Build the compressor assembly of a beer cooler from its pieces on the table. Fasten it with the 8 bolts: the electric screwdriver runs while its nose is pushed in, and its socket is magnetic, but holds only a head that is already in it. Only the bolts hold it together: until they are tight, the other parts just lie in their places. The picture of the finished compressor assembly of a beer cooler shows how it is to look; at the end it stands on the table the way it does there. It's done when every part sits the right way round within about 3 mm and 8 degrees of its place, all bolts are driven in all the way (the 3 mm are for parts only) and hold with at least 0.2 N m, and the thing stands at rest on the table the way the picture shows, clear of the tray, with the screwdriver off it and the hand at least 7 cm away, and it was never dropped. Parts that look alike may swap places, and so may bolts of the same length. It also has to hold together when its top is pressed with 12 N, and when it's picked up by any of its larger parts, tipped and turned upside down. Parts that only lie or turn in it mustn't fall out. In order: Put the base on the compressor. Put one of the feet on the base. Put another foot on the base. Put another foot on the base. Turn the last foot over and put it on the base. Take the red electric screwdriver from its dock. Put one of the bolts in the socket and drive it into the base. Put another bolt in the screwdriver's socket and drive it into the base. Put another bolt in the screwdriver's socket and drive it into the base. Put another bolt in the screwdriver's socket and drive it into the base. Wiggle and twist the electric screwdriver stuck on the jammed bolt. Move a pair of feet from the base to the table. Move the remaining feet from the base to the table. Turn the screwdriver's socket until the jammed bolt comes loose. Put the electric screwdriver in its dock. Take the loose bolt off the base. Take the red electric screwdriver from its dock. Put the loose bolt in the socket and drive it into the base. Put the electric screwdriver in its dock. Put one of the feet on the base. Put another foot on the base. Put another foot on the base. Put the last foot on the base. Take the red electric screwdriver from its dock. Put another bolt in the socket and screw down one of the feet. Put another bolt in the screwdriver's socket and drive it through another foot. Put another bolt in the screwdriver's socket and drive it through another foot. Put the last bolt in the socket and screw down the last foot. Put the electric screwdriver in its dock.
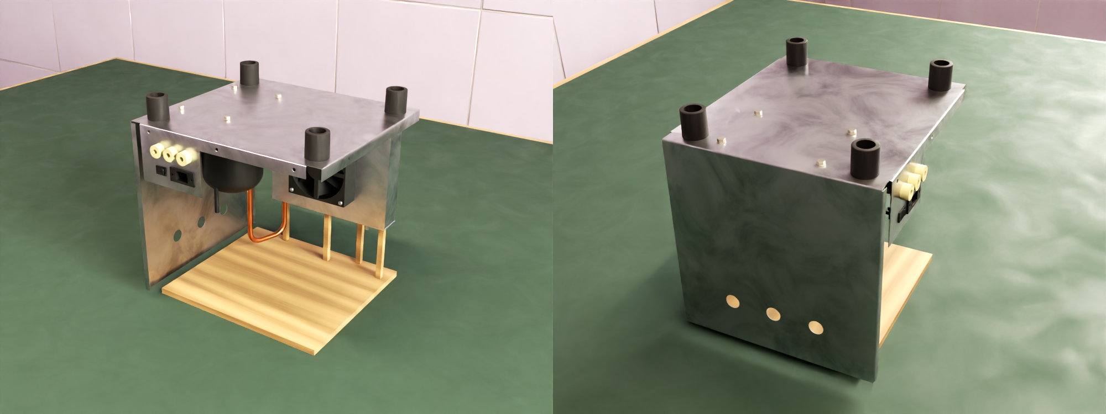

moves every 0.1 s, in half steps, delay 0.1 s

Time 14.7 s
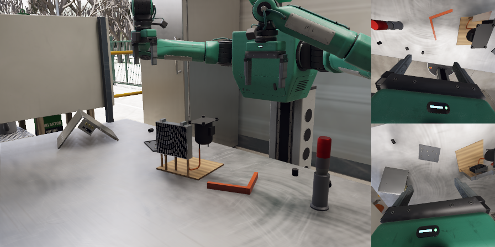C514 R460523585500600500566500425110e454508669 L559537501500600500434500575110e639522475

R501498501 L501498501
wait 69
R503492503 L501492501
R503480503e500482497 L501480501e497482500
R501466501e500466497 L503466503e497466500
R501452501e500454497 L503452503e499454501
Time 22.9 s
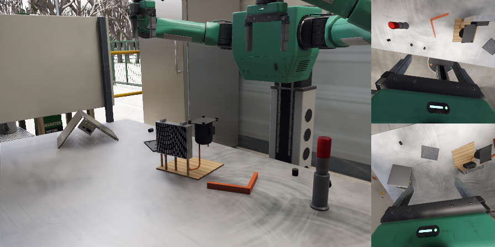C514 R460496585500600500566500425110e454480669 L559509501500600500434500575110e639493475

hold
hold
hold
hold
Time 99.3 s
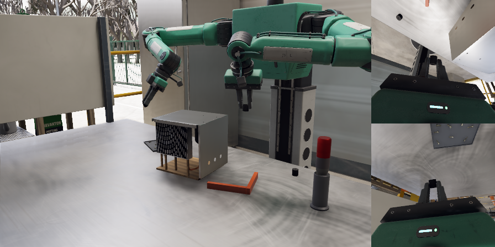C514 R454564607439578488534512407018e458497698 L544556526519585548407500537019e624514478

R503456455481514530500e481500431 L435500545530500489500
R500456455481514530500 L448506535525498491500e437526519
R501454456484512530500e487500428 L463514528519498494500
R505460463486510526500 L481520517511500498500e471516515
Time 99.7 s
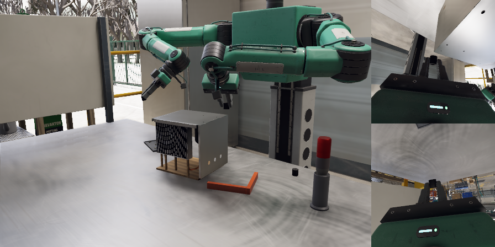C514 R454555598424564485523506403018e454496684 L532557533525574563407500537019e610520482

R507468472487510522500 L492524509506500497500
R504474480489506515500e495488456 L498514504
R505488488495504510500 L503512503
R502490493e498488480 L503502500
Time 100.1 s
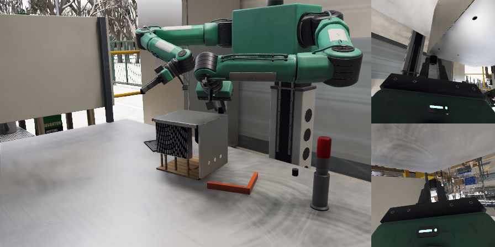C514 R455550593415551485517500401018e453495675 L530561535526571566407500537019e608522483

R501494499
R501498501499500501500
L501500501
hold
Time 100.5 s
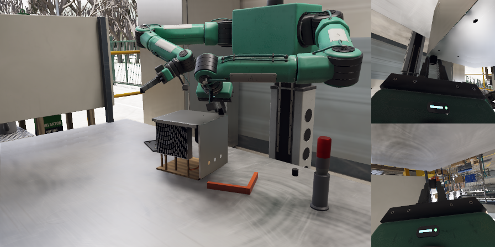C514 R455549592414549486516500401018e453494674 L530562535526571566407500537019e608522483

hold
hold
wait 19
L503500500503500500500
L503502500504500499500
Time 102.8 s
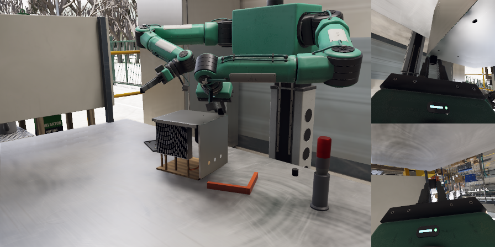C514 R455549592414549486516500401018e453494674 L530562535526571566407500537019e608522483

L501502499504500499500
L501502501
L501500501
hold
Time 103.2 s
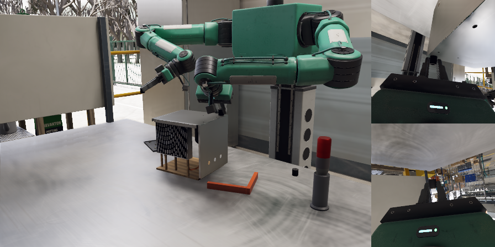C514 R455549592414549486516500401018e453494674 L530562534527569567407500537019e608523484

hold
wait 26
L501498501500500500518
hold
hold
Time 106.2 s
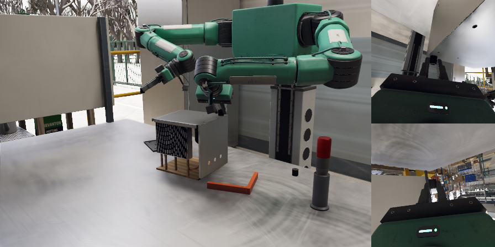C514 R455549592414549486516500401018e453494674 L530562534527569567407500537036e608523484

hold
R504498499 L503496500
R510498493e500492482 L504490502
R522500486e499484460 L504480502e496496498
